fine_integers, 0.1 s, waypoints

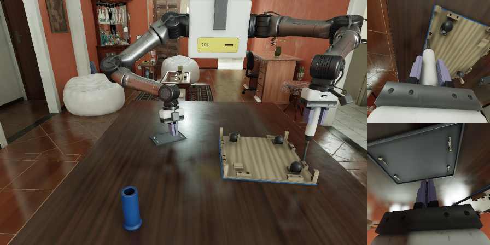R 405 -212 44, 20 11 -97, -46 89 0, 2. L 589 272 186, 3 -1 -100, 0 -100 1, 30. Base. Camera 1295 -159 466, -92 -1 -39, -1 100 1
40474,-21217,4420,-6979,28336,820,168,58895,27164,18588,31302,21,502,2973,0,0,0

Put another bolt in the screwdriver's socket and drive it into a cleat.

40408,-21237,4400,-7104,28307,813,25,58785,27152,18246,31317,-58,420,110,0,-8,0
